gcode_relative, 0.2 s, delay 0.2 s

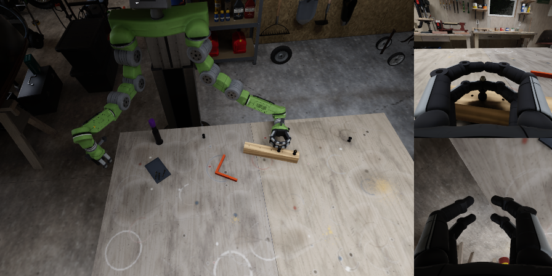R 560 -370 137, 0 -1 -100, 50 87 -1, 28, tips 18 -22 147, 18 22 147, -18 22 147, -18 -22 147. L 522 603 111, 98 -17 1, -17 -98 0, 0, tips 18 8 130, 18 -5 130, -18 -7 131, -18 8 130. Base. Camera 1278 241 1286, -59 -3 -81, 4 100 -7

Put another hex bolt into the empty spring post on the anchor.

T2 G91 G1 X0.0 Y0.0 Z0.0 A0.0 B0.0 C0.0 S16.6
T2 M100 (thumb) 0.0 10.2 2.0
T2 M100 (index) 0.0 -12.0 1.9
T2 M100 (middle) 0.0 -11.6 2.2
T2 M100 (ring) 0.0 11.6 2.3
